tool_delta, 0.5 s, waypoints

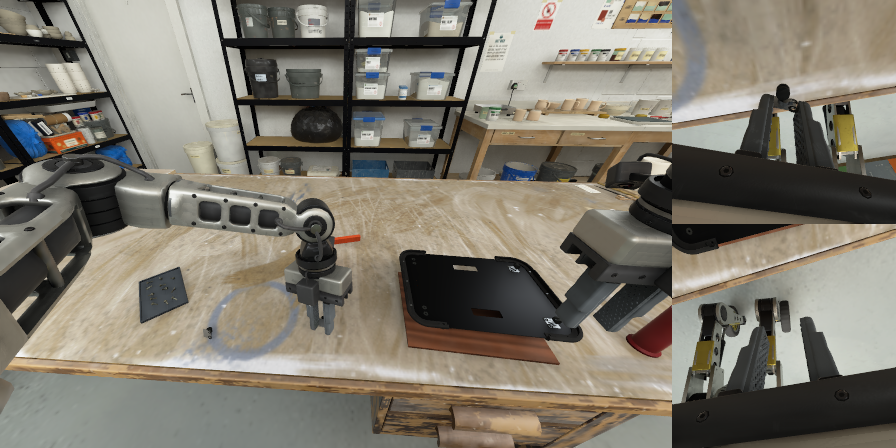R 281 226 154, -1 100 0, 99 1 -11, 30. L -27 402 256, 4 97 -25, 90 -15 -40, 20. Base. Head 14 34. Camera 478, 0 56 83, 100 0 0

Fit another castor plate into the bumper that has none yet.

R500500500 L512541461496549547496 B500500500
